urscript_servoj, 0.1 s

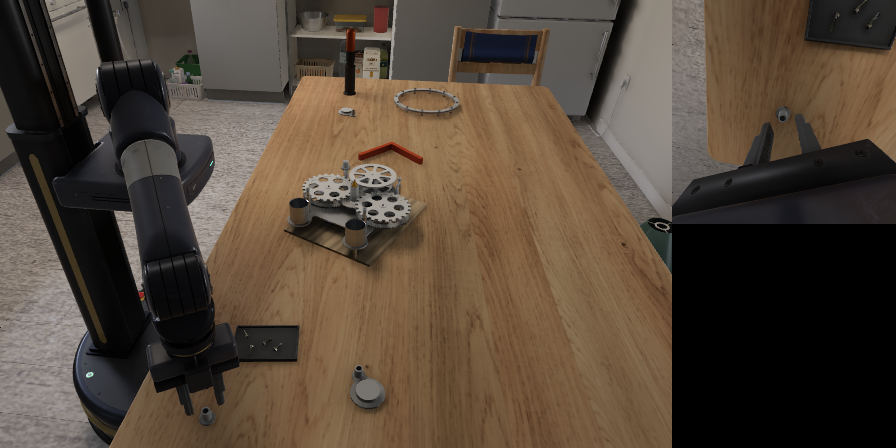R joints 61 76 32 0 72 -1, 380 -574 809, -1 0 -100, 86 50 -1, 34. Torso joints 491. Base. Camera 622 -996 1439, -9 81 -57, 99 12 1
servoj([1.0627, 1.3255, 0.5535, 0.0001, 1.2586, -0.0166])
rq_move(177)
set_torso([0.491])
set_base([0.000, 0.000, 0.0000])

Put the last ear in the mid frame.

servoj([1.0625, 1.3291, 0.5460, 0.0004, 1.2654, -0.0162])
